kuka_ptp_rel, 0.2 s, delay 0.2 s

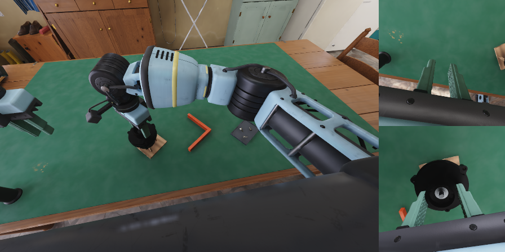R joints 113 -6 -84 75 -99 95 -53, 480 107 112, -1 0 -100, 74 67 -1, 50. L joints 148 65 -115 111 -79 87 43, 470 353 187, 1 0 -100, 0 -100 0, 24. Torso joints 367. Head -10 55. Camera 199 -13 497, 57 -10 -82, -17 -98 0

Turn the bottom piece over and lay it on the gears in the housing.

R: PTP_REL {A1 -0.20, A2 0.03, A3 -0.15, A4 0.18, A5 -0.14, A6 -0.15, A7 0.15}
R: GRIP(39.6)
